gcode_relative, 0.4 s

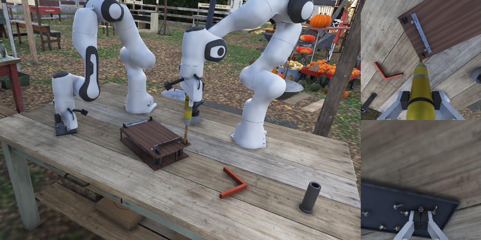R 496 -479 16, 0 0 -100, 36 93 0, 2. L 386 137 282, -1 1 -100, -75 -66 0, 34. Camera 1263 511 648, -82 -38 -43, -45 89 8

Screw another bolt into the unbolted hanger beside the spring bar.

T1 G91 G1 X0.0 Y0.0 Z0.0 A0.0 B0.0 C0.0 S0.1
T2 G91 G1 X-0.2 Y-0.1 Z-6.0 A0.0 B0.0 C0.0 S0.0
